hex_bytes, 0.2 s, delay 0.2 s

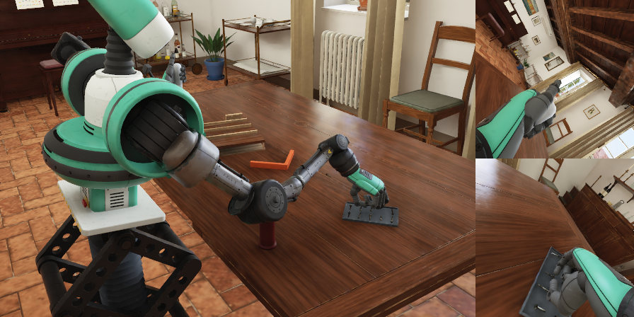R 345 696 1145, 2 100 0, 95 -2 -33, 2, tips 18 35 106, 18 59 108, 6 43 74, -10 40 66, -21 39 60. L -204 413 1794, 90 -25 35, 37 6 -93, 0, tips 67 -95 79, 21 -37 81, 5 -30 70, -11 -29 68, -27 -37 72. Base. Camera 706, -2 41 91, 100 4 0

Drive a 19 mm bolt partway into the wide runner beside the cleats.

816813813800800800FB5800800800800800800800800800800800800800800800800800800800800800FFF800800800800800800800800800800800800800800800800800800
